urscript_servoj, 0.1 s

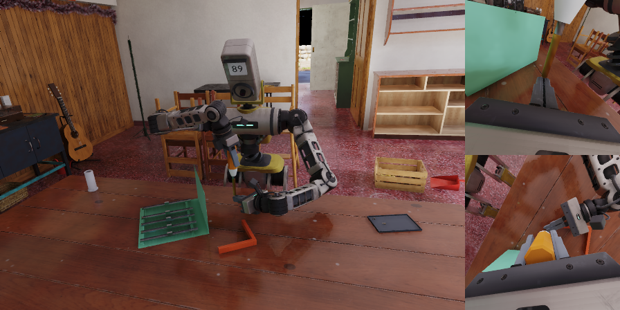R joints 102 18 -79 92 -65 95 123, 376 14 988, -18 19 -96, 70 72 1, 33. L joints 43 26 -45 81 -59 89 -81, 387 21 838, -50 -83 -24, -85 52 0, 2. Torso joints 300. Base. Camera 1347 304 1417, -89 -27 -37, -26 96 -6
servoj([1.7833, 0.3105, -1.3870, 1.6127, -1.1267, 1.6573, 2.1511]) # right
rq_move(180) # right
servoj([0.7438, 0.4601, -0.7826, 1.4107, -1.0269, 1.5603, -1.4200]) # left
rq_move(251) # left
set_torso([0.300])
set_base([0.000, 0.000, 0.0000])

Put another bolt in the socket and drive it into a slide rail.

servoj([1.7852, 0.3090, -1.3886, 1.6123, -1.1287, 1.6609, 2.1525]) # right
rq_move(203) # right
servoj([0.7434, 0.4603, -0.7816, 1.4107, -1.0245, 1.5619, -1.4208]) # left
rq_move(255) # left
